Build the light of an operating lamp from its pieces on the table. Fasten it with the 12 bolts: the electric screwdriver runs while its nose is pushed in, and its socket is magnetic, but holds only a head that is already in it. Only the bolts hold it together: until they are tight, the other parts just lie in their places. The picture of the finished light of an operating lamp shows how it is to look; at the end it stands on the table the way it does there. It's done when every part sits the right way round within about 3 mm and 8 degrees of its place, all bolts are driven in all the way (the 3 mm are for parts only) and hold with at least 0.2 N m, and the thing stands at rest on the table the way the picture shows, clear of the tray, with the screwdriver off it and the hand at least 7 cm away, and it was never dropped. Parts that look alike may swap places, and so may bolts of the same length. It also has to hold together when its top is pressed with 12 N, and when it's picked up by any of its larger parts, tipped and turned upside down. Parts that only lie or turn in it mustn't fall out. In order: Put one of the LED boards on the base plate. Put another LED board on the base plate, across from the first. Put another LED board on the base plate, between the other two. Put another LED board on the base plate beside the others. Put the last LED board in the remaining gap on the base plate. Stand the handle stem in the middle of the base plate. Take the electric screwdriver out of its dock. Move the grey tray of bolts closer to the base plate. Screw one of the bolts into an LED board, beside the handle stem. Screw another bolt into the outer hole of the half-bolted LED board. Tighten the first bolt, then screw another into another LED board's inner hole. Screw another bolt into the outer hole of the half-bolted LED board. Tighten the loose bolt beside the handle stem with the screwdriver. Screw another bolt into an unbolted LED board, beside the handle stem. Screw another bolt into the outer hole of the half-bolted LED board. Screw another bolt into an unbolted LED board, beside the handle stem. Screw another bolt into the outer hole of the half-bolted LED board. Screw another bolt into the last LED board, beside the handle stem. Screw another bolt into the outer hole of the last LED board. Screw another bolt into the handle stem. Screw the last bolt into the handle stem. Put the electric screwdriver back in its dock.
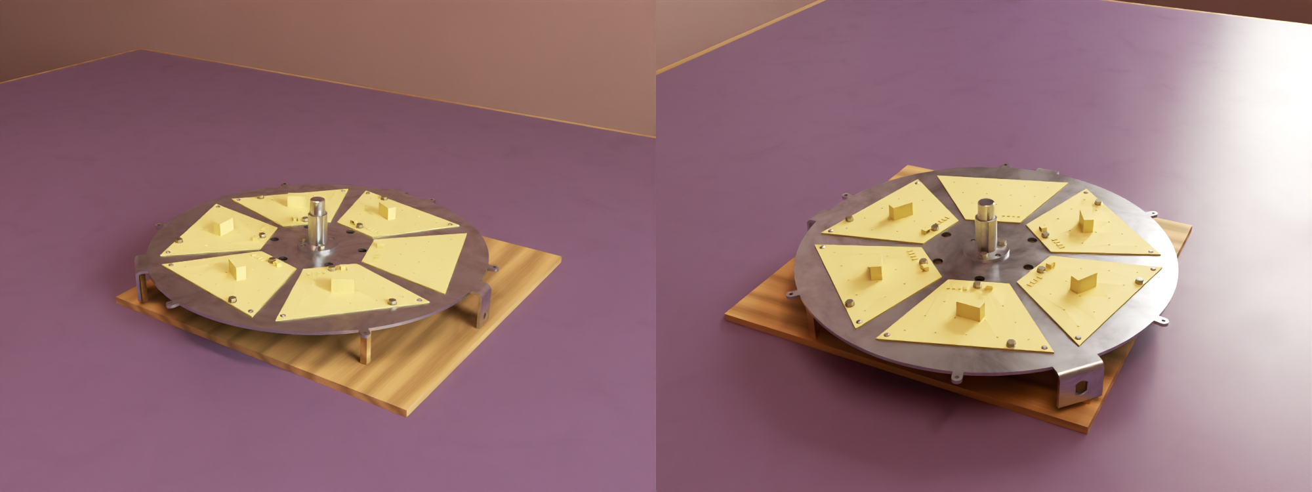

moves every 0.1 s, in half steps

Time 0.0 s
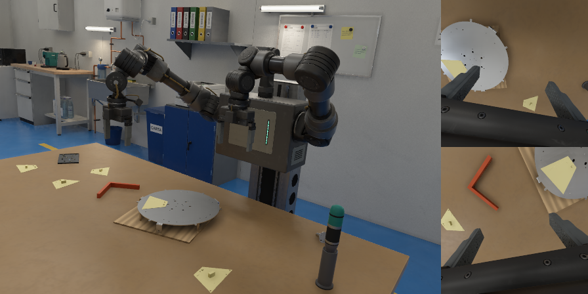C515 R416588568500600500579500438110e423515629 L521578544500600500579500438110e572508509

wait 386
R500496500 L500496500
R500488500 L500488500
R500476500e500476500 L500476500e500476500
R501464501e497462500 L501464501e497462497
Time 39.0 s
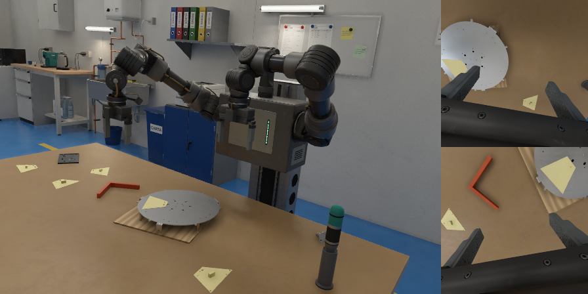C515 R415586568500600500579500438110e424514629 L521576544500600500579500438110e573506509

R501452501e496448501 L501454501e496450496
R501446501e497444500 L501446501e497444497
R500436500e499434499 L500436500e499434499
R500428500e499426499 L500428500e499426499
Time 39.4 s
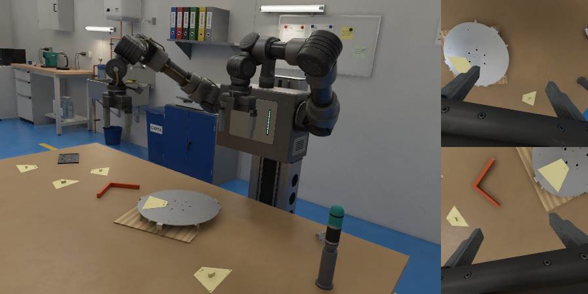C515 R416577568500600500579500438110e424503629 L521567544500600500579500438110e573496509

R500422500e494420500 L500424500e497418494
R500420500e490416498 L500422500e495412491
R501420499e486410497 L500420500e491408487
R501420499e482406498 L500420500e488404481
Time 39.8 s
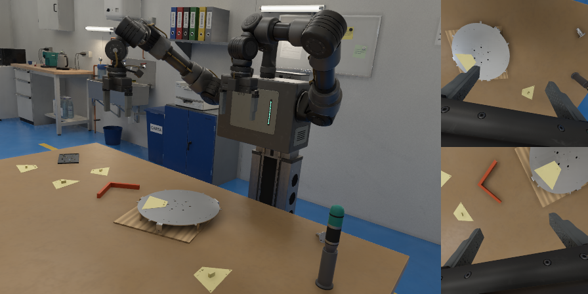C515 R416560568500600500579500438110e427489629 L521550544500600500579500438110e574482512

R501424499e475406496 L503424500e484404477
R500432500e469410499 L503430500e480410470
R499438499e465412497 L500436500e476414465
R499448499e462420497 L500446500e472422461
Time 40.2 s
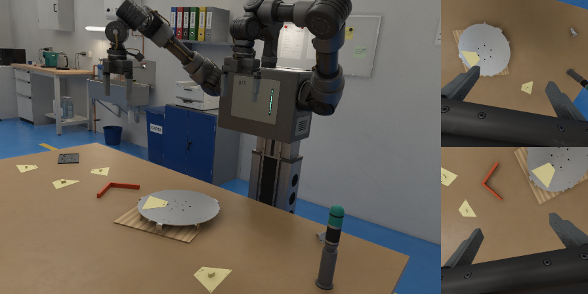C515 R416546569500600499579499438110e428477629 L521536544499600500579501438110e576469514

R500456497e461428496 L500456500e470430459
R501470499e459440497 L501468499e472442458
R500482500e462454497 L501482499e472456461
Re465468497 Le476468465
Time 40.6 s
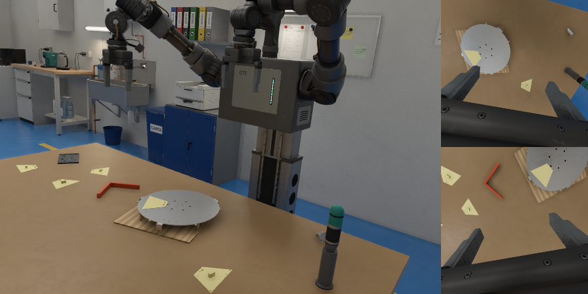C515 R416539569500600500579500438110e427469629 L521529544500600500579500438110e574462512

R499498499e472480499 L500498500e481478474
hold
hold
hold
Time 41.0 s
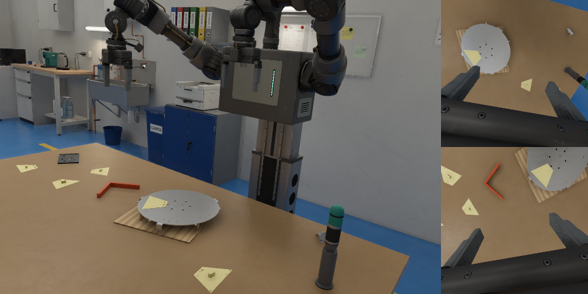C515 R415539568500600500579500438110e424467629 L521529544500600500579500438110e572459509

hold
hold
hold
hold
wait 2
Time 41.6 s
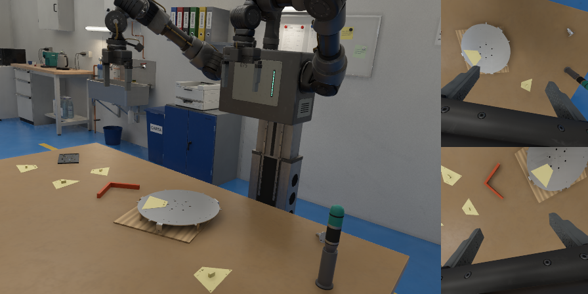C515 R416539568500600500579500438110e424467629 L521529544500600500579500438110e572459509

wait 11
R500500500500500500489
R498502504 L504506493500490500500e511496500
R497508508500500500469e500496508 L512518483500472500500e524488499
R494516514 L521532470500450500500e542482499
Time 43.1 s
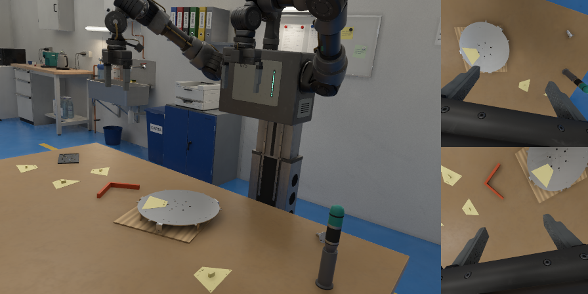C515 R415540569500600500579500438085e424467630 L522531543500600500583500444110e574459509

R491522520500500500473e497492520 L530544459500430500500e554476502
R489526524500498500500e498492524 L534552452500418500500e553492492
R488526525500492500473e499490525 L537556449500412500500
R486528526500490500500 L537556449499412501500
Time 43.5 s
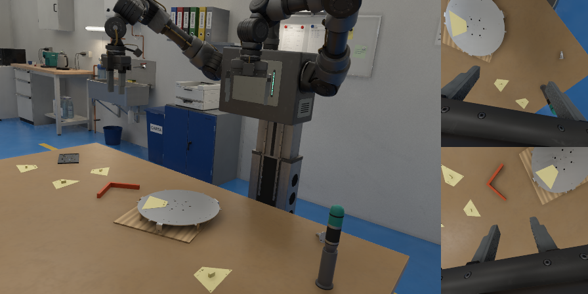C515 R413544573500600500580500440044e423465634 L528540534500600500600500493110e583457507

R485532528500492500482 L537558449499412501500
R480544538500492500500e478518535 L536558447500410500500e535542462
R471558554500490500500 L534558449500412500500
R467570567500486500500 L536556450499412501500
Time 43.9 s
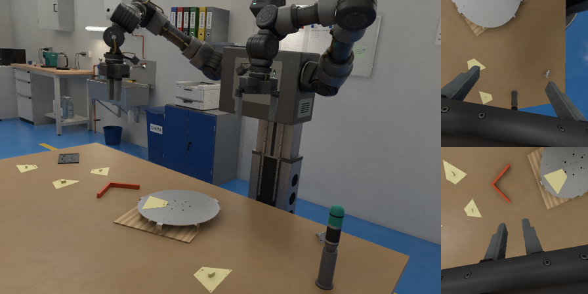C515 R410551579500600500583500444026e419469640 L534550525500600500590500544110e590466500

R464578572500486500500 L537556449499410501500e537528479
R462578571500486500500e463556560 L536554447500410500500
R464578570500486500500 L536554447500412500500
R464580570500486500500e470566561 L539558447500412500500e536544477
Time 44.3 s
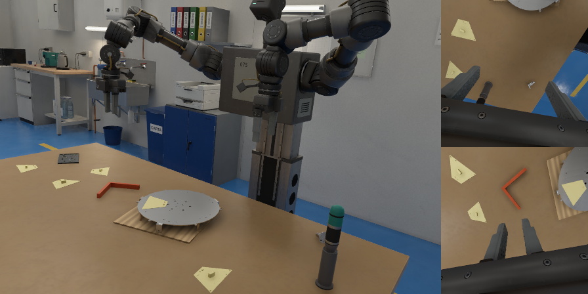C515 R402568594501600500588500453026e412479652 L542563514500600500542500591110e597473495

R464580570500486500500e473572561 L536558447499412499500
R462578571500486500500 L536556450499414499500
R462578571500486500500e481568559 L534554452500416500500
R462578571499486501500 L528544460499428501500
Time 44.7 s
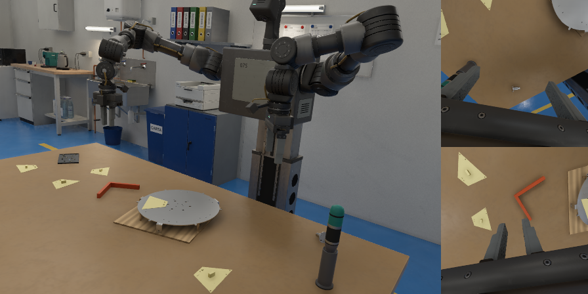C515 R395584608501600500593499462026e407492663 L549574504500600500484500599110e604482491

R464578572500488503500e490564556 L521534470499446501500
R464576572501488501500e494564555 L513520482499468499500
R464576572500486500500e497568552
R462580574500486500500
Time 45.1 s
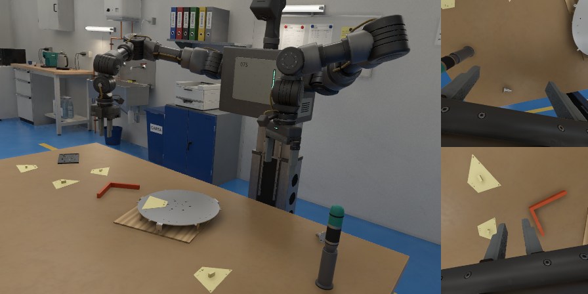C515 R388599622501600501596500471026e406505674 L552579499500600500459500591110e607486489

R462580571499486501500e504556545
R464578570499486501500
R467578570500486500500e507552534
R465578568500486500500
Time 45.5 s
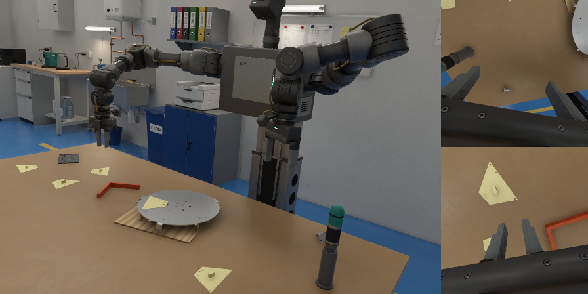C515 R381614636501600500598499480026e407515682 L552579500500600500459500591110e607486489

R467580570501486501500
R468580560500490503500
R480590546499492501500
R489582524
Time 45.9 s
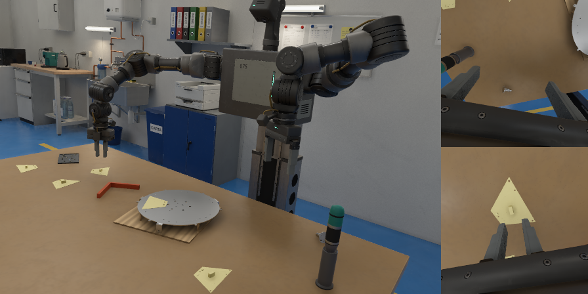C515 R375631648500600501599500488026e407523683 L552578500500600500459500591110e607486490

R495566510
R499538499
R501516499
hold
